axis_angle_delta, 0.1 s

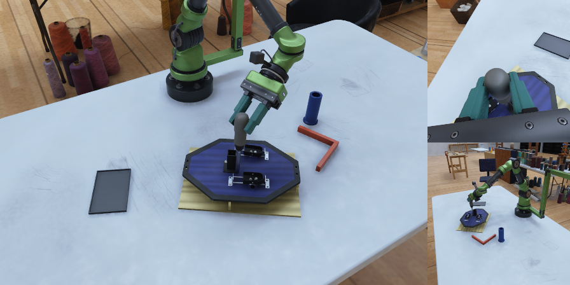R 474 -91 216, 26 -78 -57, -94 -33 3, 34. Camera 1015 -469 768, -64 36 -68, 49 87 -1

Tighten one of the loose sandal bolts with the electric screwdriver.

position: 0.0 0.0 -0.6; rotation: 0.99 -0.16 0.04 0.5; gripper: 0.0
